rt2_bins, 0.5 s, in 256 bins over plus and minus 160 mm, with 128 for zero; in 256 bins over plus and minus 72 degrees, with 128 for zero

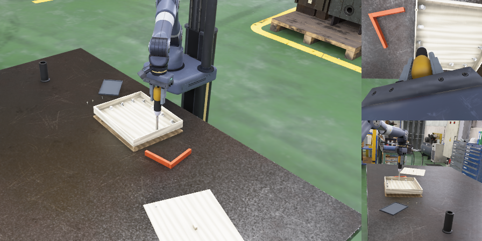R 496 411 183, 0 0 -100, 31 -95 0, 36. Base. Camera 1514 1558 1062, -60 -59 -54, -73 68 5

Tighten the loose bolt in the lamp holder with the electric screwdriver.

0 128 128 125 128 128 128 255 128 128 128
